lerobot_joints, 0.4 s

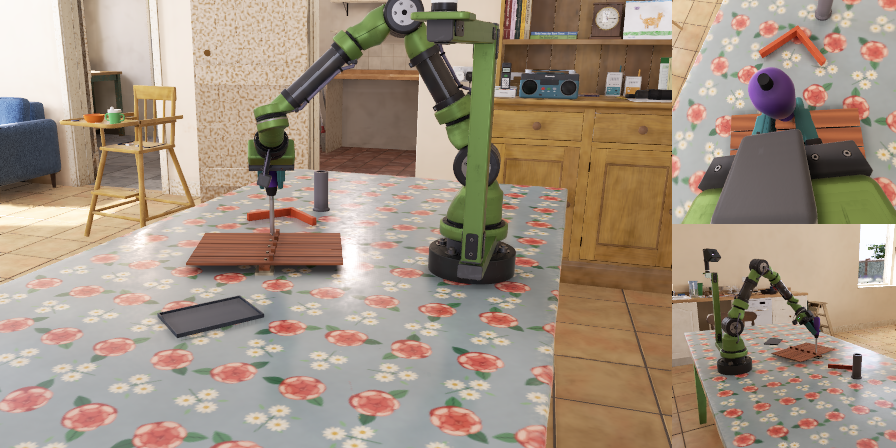R joints -5 24 15 109 -83 70 103, 449 -19 145, 33 -63 -71, -89 -45 -1, 29. Camera -163 1224 426, 33 -90 -27, -94 -35 0
{"j1.pos": -5.1, "j2.pos": 24.3, "j3.pos": 14.9, "j4.pos": 109.1, "j5.pos": -82.6, "j6.pos": 70.1, "j7.pos": 102.5, "grip.pos": 31}

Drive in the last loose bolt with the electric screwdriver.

{"j1.pos": -5.1, "j2.pos": 25.0, "j3.pos": 14.8, "j4.pos": 109.4, "j5.pos": -83.0, "j6.pos": 69.3, "j7.pos": 103.8, "grip.pos": 0}
